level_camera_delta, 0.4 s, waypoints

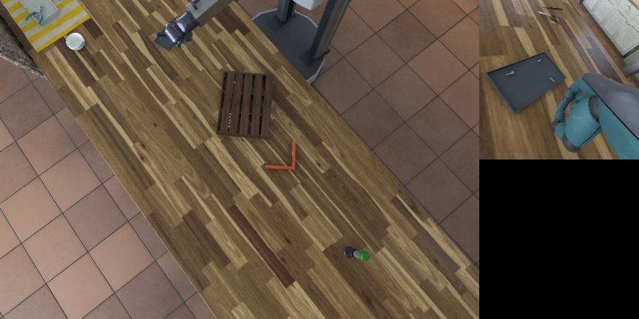R -315 1395 873, -16 98 -14, 22 18 96, 0, tips 17 43 103, 20 54 102, 7 33 77, -8 30 69, -17 31 61. Base. Camera 1434, -2 98 21, 100 2 0

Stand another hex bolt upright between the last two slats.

R547487462499466497500t500501500i500499499m500500500r499500498l501500501
